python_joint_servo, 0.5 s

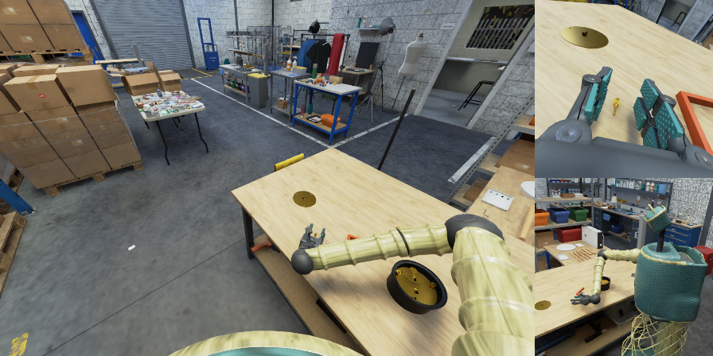R joints 74 41 62 120 -1 102 123, 692 -213 57, 83 -41 -37, -44 -90 1, 44. Torso joints 707. Base. Camera 137 2 808, 79 2 -61, 3 -100 0
arm.servo_j([1.300, 0.722, 1.075, 2.093, -0.024, 1.774, 2.154])
arm.gripper.move(0.044)
torso.move(0.707)
base.move(0.000, 0.000, 0.000)

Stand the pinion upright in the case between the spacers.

arm.servo_j([1.294, 0.717, 1.068, 2.085, -0.040, 1.772, 2.162])
arm.gripper.move(0.014)
